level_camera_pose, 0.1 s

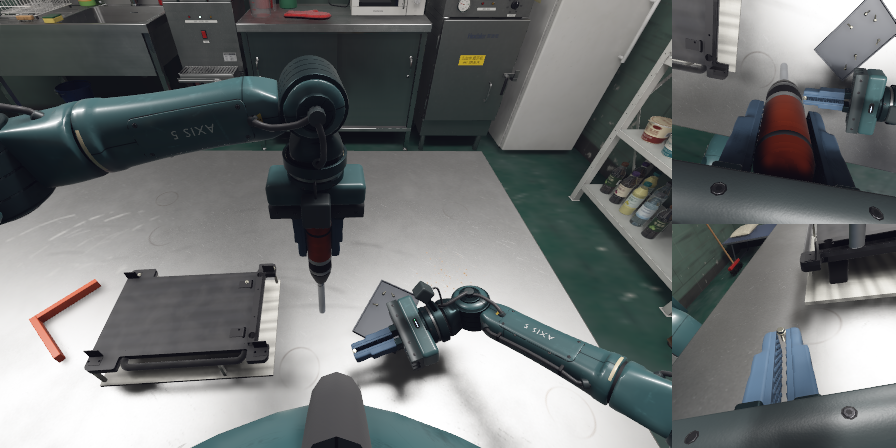R 42 550 251, -93 26 -25, -26 0 97, 6. L -23 335 304, 0 100 0, 100 0 3, 34. Base. Head 0 44. Camera 1384, 0 69 72, 100 0 0
R511637313407526475474500597006 L494584326500600500600500503034 B500500500 E500500

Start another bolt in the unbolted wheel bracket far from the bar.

R511637313407526475474500597005 L502584317500600500600500503024
